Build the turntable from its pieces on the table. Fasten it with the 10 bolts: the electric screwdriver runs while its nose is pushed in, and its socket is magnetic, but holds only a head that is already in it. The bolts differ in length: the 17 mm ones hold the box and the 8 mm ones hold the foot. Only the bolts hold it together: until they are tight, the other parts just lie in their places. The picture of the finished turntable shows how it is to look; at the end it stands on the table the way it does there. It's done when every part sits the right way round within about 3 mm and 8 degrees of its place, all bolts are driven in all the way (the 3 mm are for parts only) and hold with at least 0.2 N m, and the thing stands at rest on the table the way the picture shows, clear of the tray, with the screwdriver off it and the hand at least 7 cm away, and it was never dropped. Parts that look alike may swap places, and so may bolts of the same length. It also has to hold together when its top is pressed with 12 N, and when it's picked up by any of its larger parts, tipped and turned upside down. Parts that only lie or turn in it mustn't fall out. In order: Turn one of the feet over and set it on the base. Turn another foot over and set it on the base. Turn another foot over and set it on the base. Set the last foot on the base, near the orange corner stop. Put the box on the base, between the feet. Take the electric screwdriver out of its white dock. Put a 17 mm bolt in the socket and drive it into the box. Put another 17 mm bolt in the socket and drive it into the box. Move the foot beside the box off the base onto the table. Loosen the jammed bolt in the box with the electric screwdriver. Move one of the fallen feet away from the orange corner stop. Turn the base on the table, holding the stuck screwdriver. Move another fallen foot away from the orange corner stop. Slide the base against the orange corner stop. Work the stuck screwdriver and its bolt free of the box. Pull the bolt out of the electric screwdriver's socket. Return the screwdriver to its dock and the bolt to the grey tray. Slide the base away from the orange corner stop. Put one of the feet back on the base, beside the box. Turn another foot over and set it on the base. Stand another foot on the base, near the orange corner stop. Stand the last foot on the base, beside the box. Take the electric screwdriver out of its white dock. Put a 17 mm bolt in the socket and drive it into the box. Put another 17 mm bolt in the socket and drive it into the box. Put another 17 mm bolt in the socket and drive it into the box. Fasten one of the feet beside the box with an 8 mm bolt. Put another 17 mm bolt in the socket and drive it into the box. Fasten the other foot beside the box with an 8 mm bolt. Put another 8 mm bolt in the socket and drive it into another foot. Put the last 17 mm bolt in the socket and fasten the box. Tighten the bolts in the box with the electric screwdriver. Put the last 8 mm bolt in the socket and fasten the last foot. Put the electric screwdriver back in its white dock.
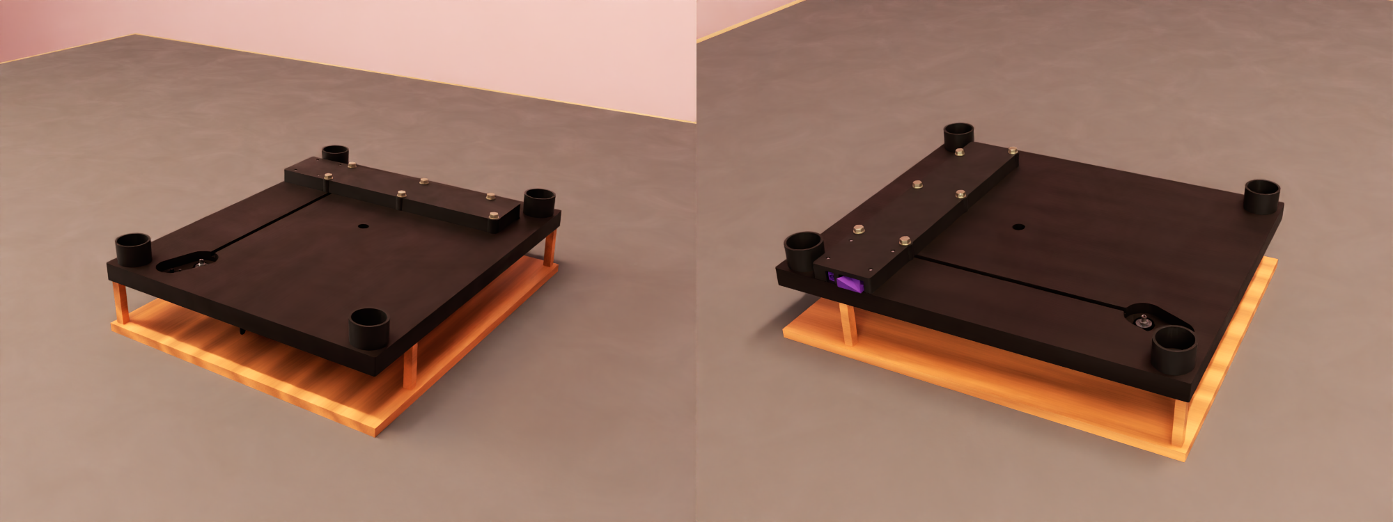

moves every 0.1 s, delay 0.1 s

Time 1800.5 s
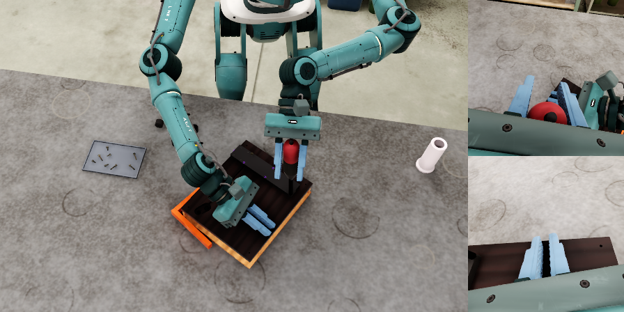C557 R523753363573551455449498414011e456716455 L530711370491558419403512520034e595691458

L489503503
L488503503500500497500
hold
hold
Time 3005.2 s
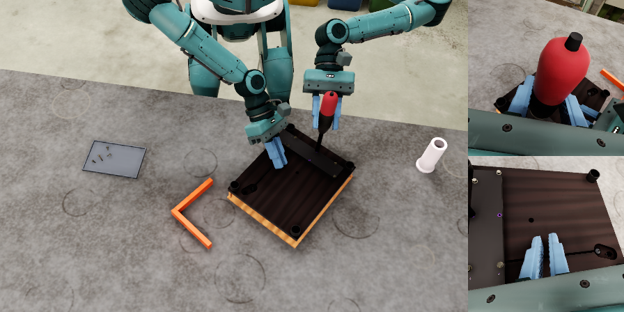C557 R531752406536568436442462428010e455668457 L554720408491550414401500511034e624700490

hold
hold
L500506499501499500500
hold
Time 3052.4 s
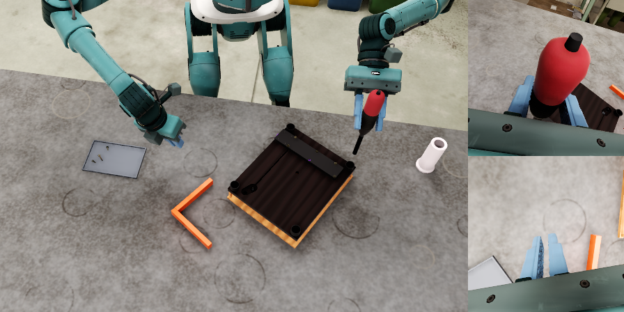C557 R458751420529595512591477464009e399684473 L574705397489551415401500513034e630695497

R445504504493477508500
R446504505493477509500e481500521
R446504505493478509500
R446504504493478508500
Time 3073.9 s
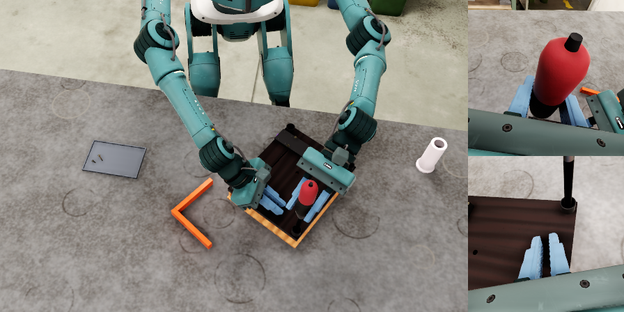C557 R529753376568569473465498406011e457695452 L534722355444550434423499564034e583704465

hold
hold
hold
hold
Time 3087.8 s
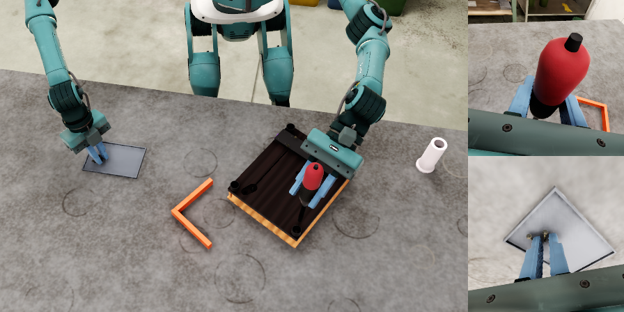C557 R414765416521597485567497574010e382691495 L534705354444550434423499564034e580694464

hold
hold
hold
hold
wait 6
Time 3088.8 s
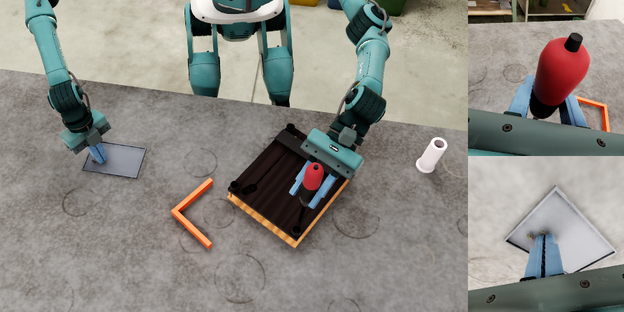C557 R414765416521597485567497574002e382691495 L534705354444550434423499564034e580694464

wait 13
R500496501
R500485501
R507477498498497503500
R518476497496492507500
R529481494494486512500e509486486
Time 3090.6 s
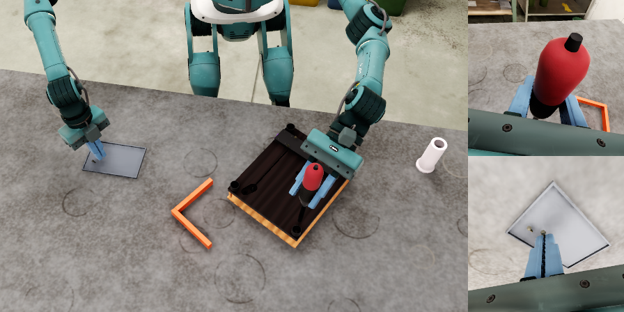C557 R416758416518597484565501576002e382689495 L534705354444550434423499564034e580694464

R539487490492481516500
R546491489491478519500
R550493489490477519500e525490467
R549492489490478519500
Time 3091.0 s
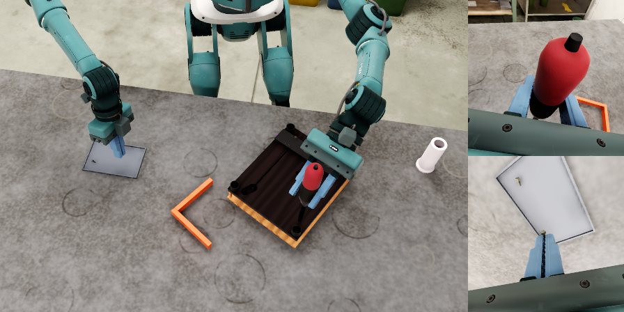C557 R435753412499597475536524590002e391683483 L534705354444550434423499564034e580694464

R548491490490478519500
R548490490490478519500
R549491489490477519500e538496470
R549491489490477518500 L500497505500501500500
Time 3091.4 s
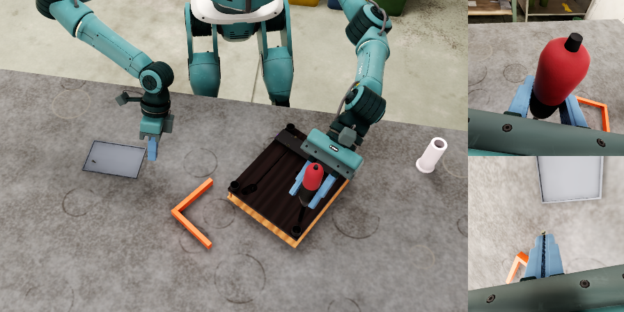C557 R457749407483589457495542590002e406679468 L534705354444550434423499564034e580694464

R549491490490478518500 L499492514500503500500
R550490490490478519500 L498487526500505500500
R551490490490477520500e545499480 L498484536500506500500
R552490491490477519500 L498481543500507500500
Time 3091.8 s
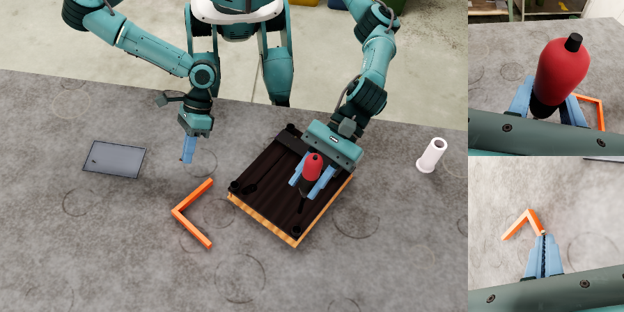C557 R479745402477575438453547575002e426677458 L533701362441550437427500568034e592695468

R553490491490477519500 L498479546501508499500
R553489491490477519500 L498481544501508499500
R554489491489477519500e547495496 L498482539500508500500
R555490491489478519500 L499489529500506500500
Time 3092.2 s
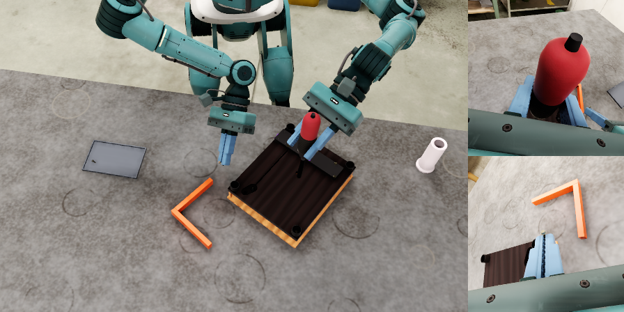C557 R499741399481561423422538550002e441677455 L532695379436551443433500574034e603694473

R554490490490478518500 L500501514
R553491491491478518500e539497504 L500508504
R552492491491478518500 L500508500
R544493493492481516500 L500505500
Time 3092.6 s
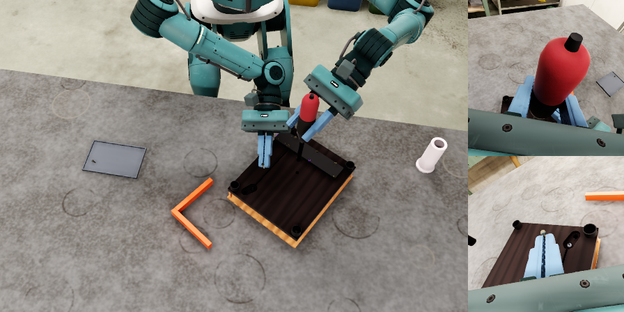C557 R526737395496543410402514511002e465675455 L532695386433552446437500578034e608696475

R532495496494486512500 L500505500
R519497498496491506500e512498504 L500503500
R508499499
R501499500500499500500
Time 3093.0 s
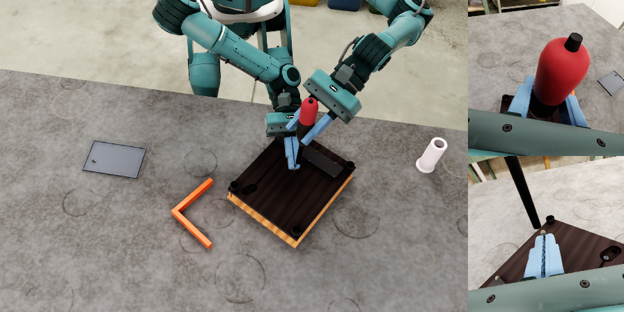C557 R539736393508535407400499492002e471675457 L532697386433552446437500578034e608697476

hold
hold
hold
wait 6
L500501500
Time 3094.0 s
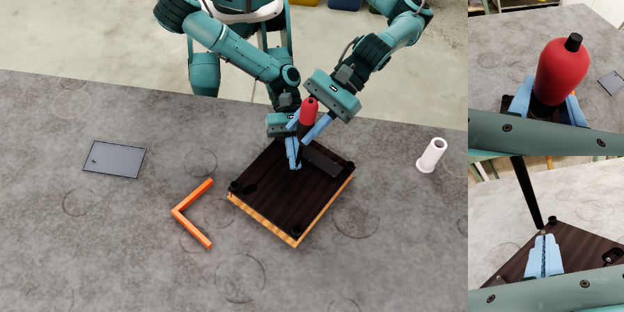C557 R539736393508536407400499491002e470675457 L532696386433552446437500578034e608697476

L500503500
L500504500
L500503500
L500503501
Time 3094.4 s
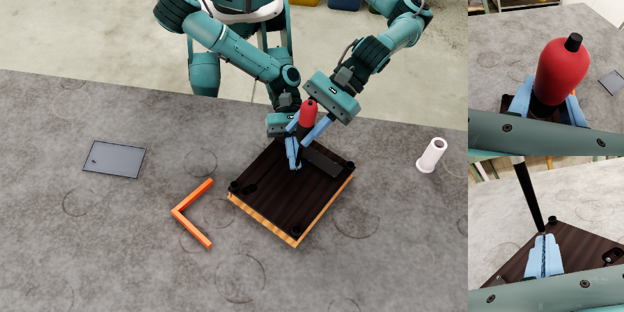C557 R538736393508536407400499491002e470675457 L532698386433551446437500578034e608698476

L500502501
L501501501
hold
R500499500
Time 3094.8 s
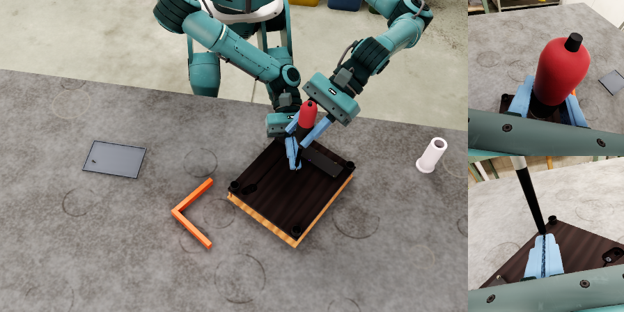C557 R539736393508536407400499491002e470675457 L532699386433551446437500578034e609699476

L500500500
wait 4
L500502500
L500505500
L500507500
L501507500
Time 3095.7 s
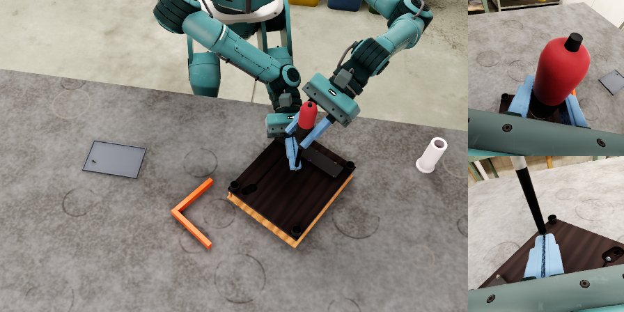C557 R539736393508536407400499491002e470675457 L532700386433551446437500578034e609699476

hold
L500504500
hold
L500504500
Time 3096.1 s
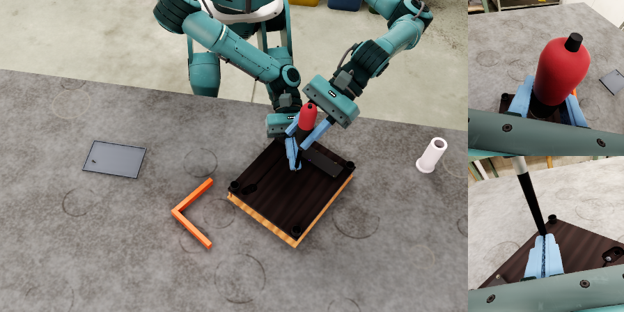C557 R539736393508536407400499491002e470675457 L532700386433551446437500578034e609699476

hold
R500498500498500500500
R500498499494500500500 L499503500
R500498499490500499500 L499504500
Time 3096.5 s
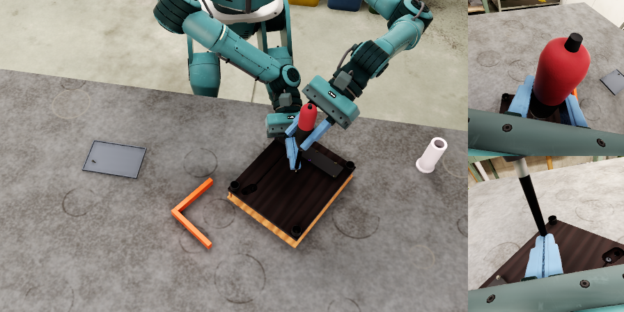C557 R539736393508533406400499491000e471676457 L532701386433551445437501578034e609700476

R500499498488500498500
R500498498487500498500 L500504502
R500499501503500500500 L500499500500500500500
R500500501508500501500 L500499500
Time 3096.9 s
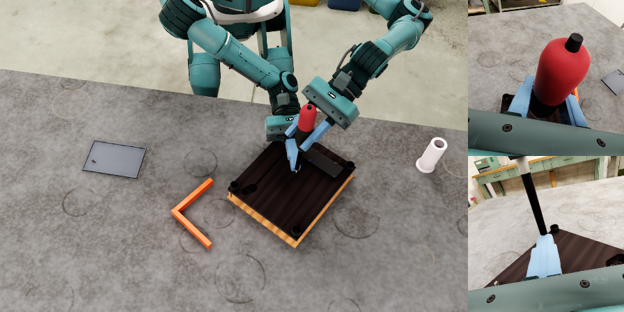C557 R539736393508525404400499491000e472678457 L532701386433551445437501578034e609700476

hold
hold
hold
hold
hold
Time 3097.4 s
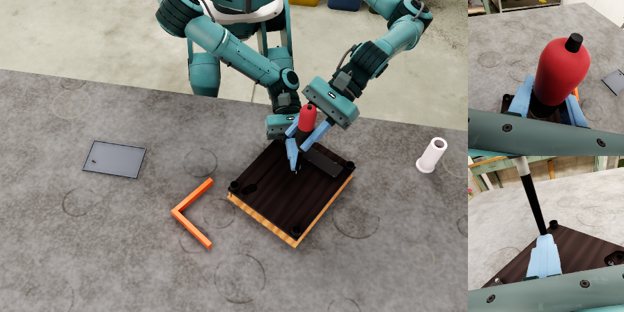C557 R539736393508528404400499491000e472677457 L532701386433551445437502578034e609700476

hold
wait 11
R500499500500500500514
R500499500500500500511
hold
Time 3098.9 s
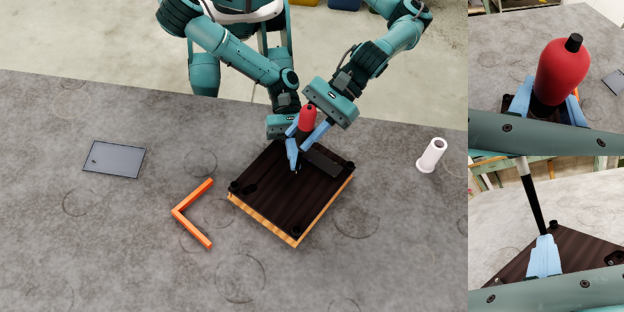C557 R539736393508528404400499491007e472677457 L532701386434551445437502578034e609700476

hold
hold
hold
L500497500
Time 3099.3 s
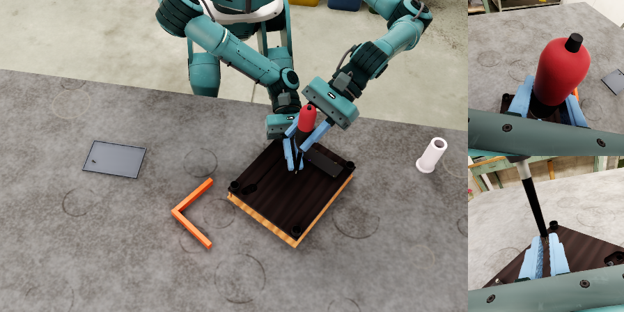C557 R539736393508527404400499491011e472677457 L532701386433551445437501578034e609700476

R499498509 L500490501
R498496519500499500500 L501481502500499500500
R497494527503493502500e489481503 L508486509500491500500
R495495531508486505500 L516500518500481500500
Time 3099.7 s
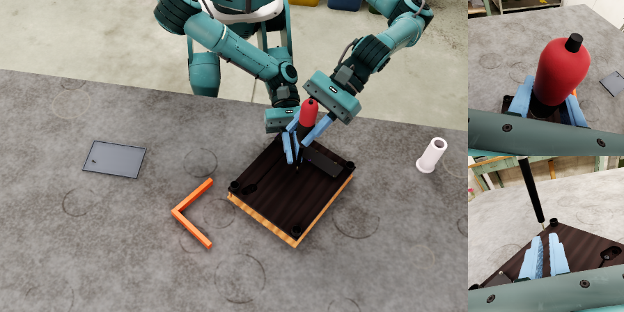C557 R538735400512529405401498487011e469673457 L534696387437551442433501574034e610697477

R494497530512481507500 L523512524501474500500
R494501525514477508500 L525519526501471501500
R495509516515475508500 L523521524501474501500
R497518507515474508500e461502498 L519522520501479501500
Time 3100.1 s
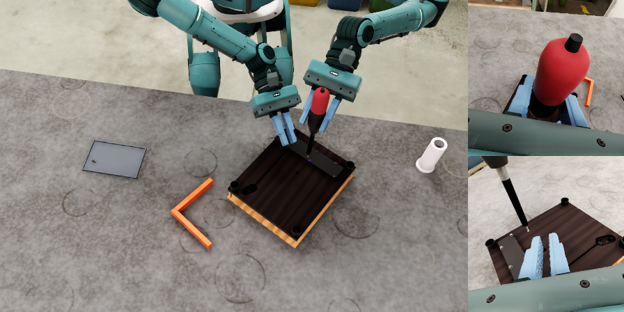C557 R535735411536549421411493455011e453664459 L545704398465551422409501542034e621696486

R498525498515474508500e467514495 L511519512501486501500
R498529491515476508500e483512496 L504516504
R502525488510482505500e501508497 L500511500
R507519488505489502500e512507496 L500507500
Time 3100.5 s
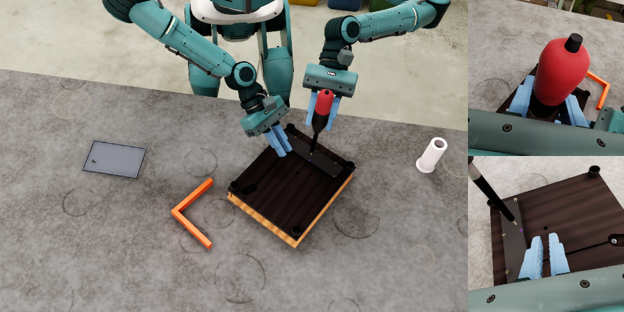C557 R534746408553567448432497427011e445668457 L548711401474552418405500530034e622699488

R508517490502495502500e512512495 L500506501
R508514492e506518493 L501505501
R505511495500500500500 L501505500
R501507498e497514496 L501504500
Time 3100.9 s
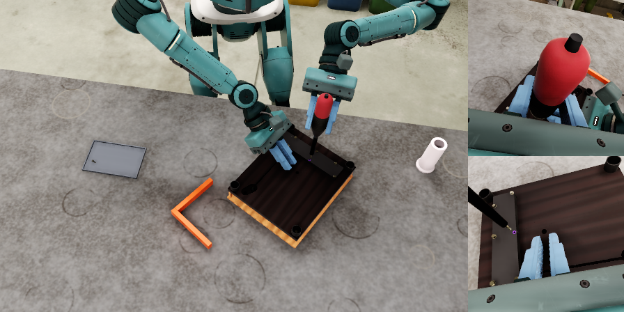C557 R537752405554569452435498424011e449673455 L548713401474552418405500530034e622700488

R500506500
R500507500
hold
R499508501 L500500500
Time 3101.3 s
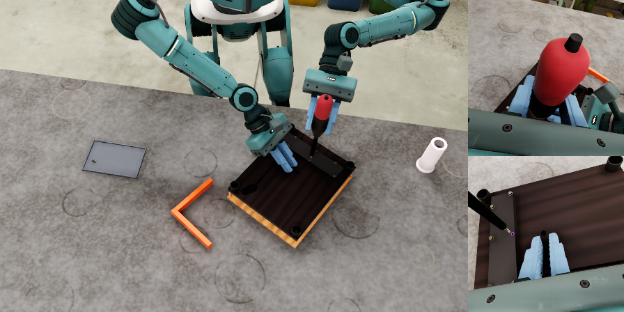C557 R538753405555568451435498424011e448677454 L548714401474552418405500530034e623701488

hold
hold
hold
hold
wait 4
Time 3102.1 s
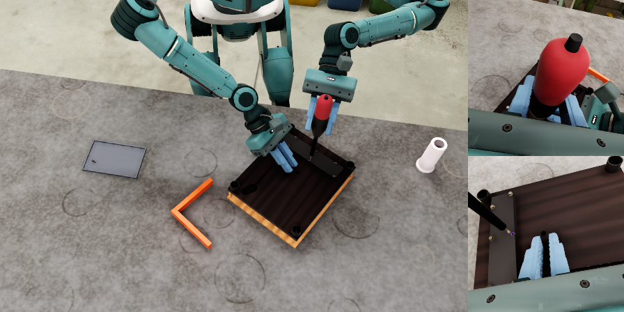C557 R538753405555568451435498424011e447678454 L548714401474552418405500530034e623701488

hold
hold
L500500499
L499502499
L498503499
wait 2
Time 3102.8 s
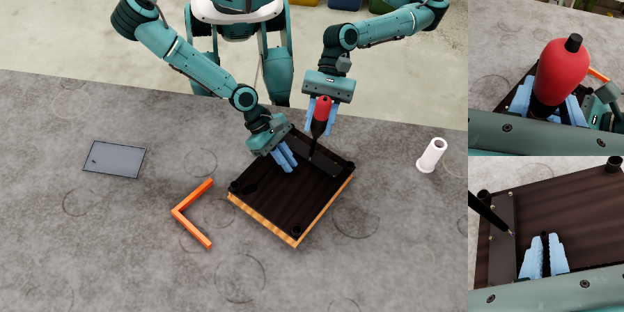C557 R538753405555568451435498424011e447678454 L548715401474552418405500530034e622702488

L500501500
L500502499
L500503499
hold
L500502500
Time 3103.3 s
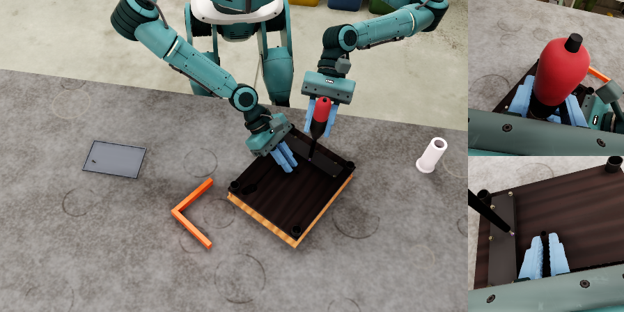C557 R538753405555568451435498424011e447678454 L548716401474552419405500530034e622702488

hold
hold
hold
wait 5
L500502499
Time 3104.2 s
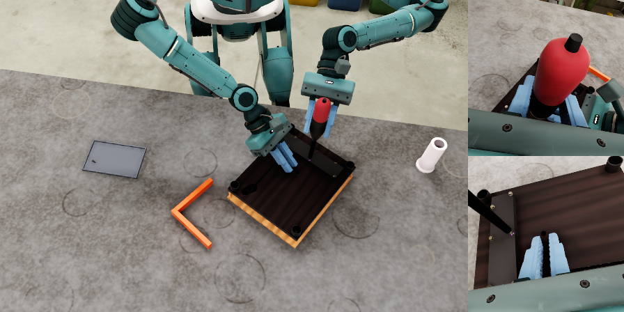C557 R538753405555568451435498424011e447678454 L548716401474552418405500530034e622702488

L500504500
L500504500
L500504500
L500504500
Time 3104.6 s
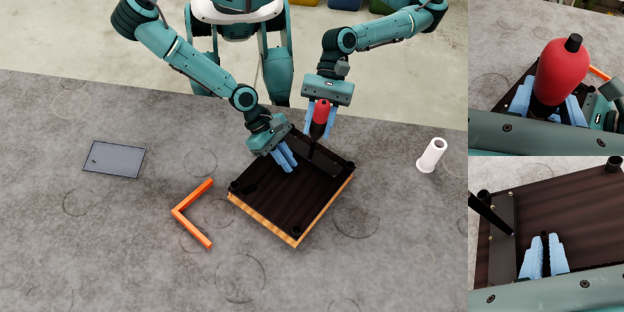C557 R538753405555568451435498424011e447678454 L548718401474552418405500530034e622703488

L500505500
L500507499
L500508499
L500507499
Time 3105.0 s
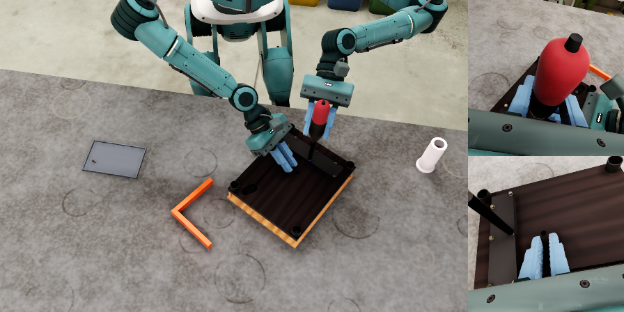C557 R538753405555568451435498424011e447678454 L548719401474551418405500530034e622704488

hold
hold
hold
hold
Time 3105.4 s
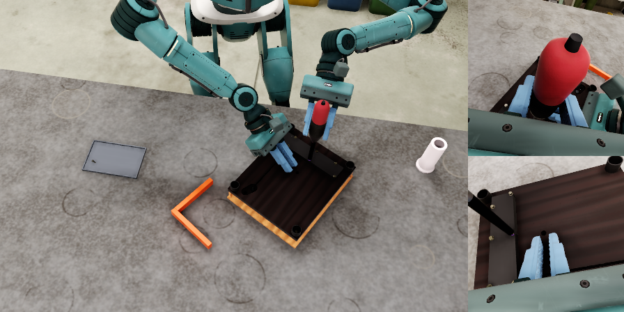C557 R538753405555568451435498424011e447678454 L548719401474551418405501530034e622704488

hold
L500506499
hold
hold
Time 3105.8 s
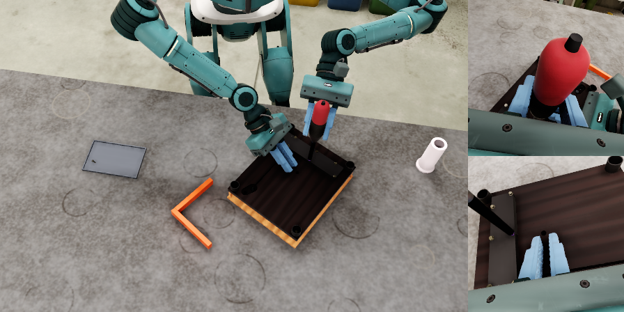C557 R538753405555568451435498424011e447678454 L548719401474551418405501530034e622704488

hold
hold
hold
L500506498
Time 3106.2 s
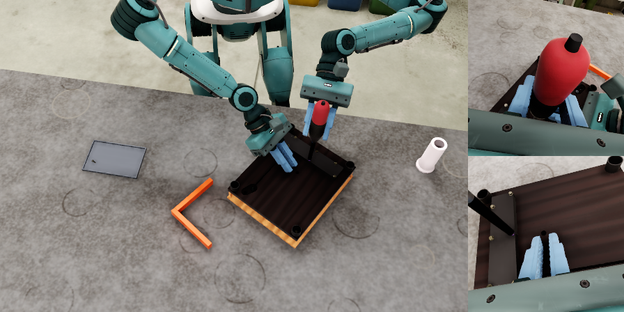C557 R538753405555568451435498424011e447678454 L548719401474551418405501530034e622704488

hold
hold
L500506499
hold
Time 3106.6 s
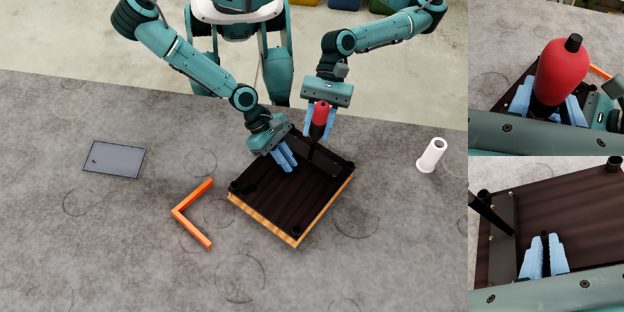C557 R538753405555568451435498424011e447678454 L548719401474551418405500530034e622704488

hold
hold
hold
L500506499
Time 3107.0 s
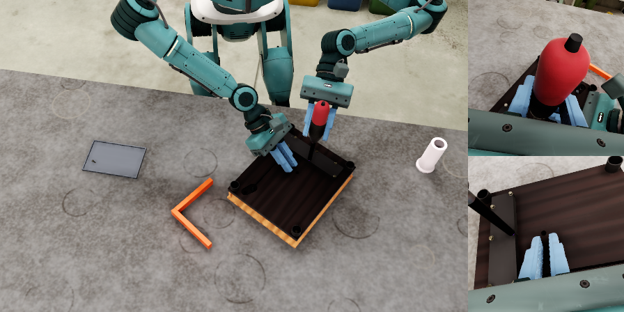C557 R538753405555568451435498424011e447678454 L548719401474551418405500530034e622704488

hold
hold
L500506499
hold
